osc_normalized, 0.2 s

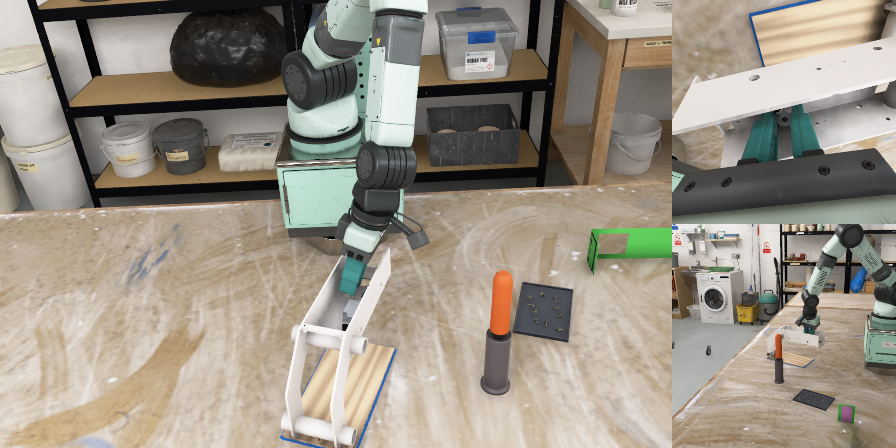R 380 26 908, 5 -30 -95, 95 -27 14, 20. Camera 1247 88 1579, -84 -8 -54, -4 100 -8

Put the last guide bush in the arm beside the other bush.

[0.000, 0.000, -0.007, 0.000, 0.000, 0.000, 0.99]
